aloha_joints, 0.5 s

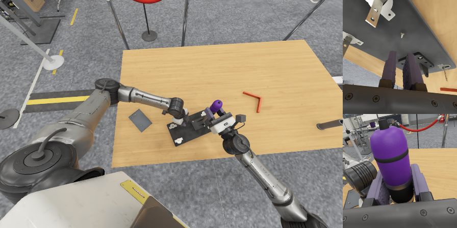R joints 45 40 -72 118 -24 -11 -102, 480 -1 1051, 50 87 3, 87 -50 0, 36. L joints 51 38 -83 108 62 -63 -18, 425 88 835, 3 -35 -94, 100 7 0, 15. Torso joints 393. Base. Head 34 68. Camera 206 32 1517, 30 20 -93, 56 -83 0
[0.893, 0.665, -1.453, 1.877, 1.082, -1.099, -0.312, 0.16, 0.788, 0.696, -1.253, 2.053, -0.424, -0.193, -1.773, 0.39, 0.393, 0.000, 0.000, 0.000, 0.592, 1.195]

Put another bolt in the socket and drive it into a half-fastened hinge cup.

[0.938, 0.512, -1.548, 1.766, 0.986, -1.346, -0.191, 0.11, 0.789, 0.696, -1.253, 2.053, -0.423, -0.193, -1.773, 0.00, 0.393, 0.000, 0.000, 0.000, 0.592, 1.195]
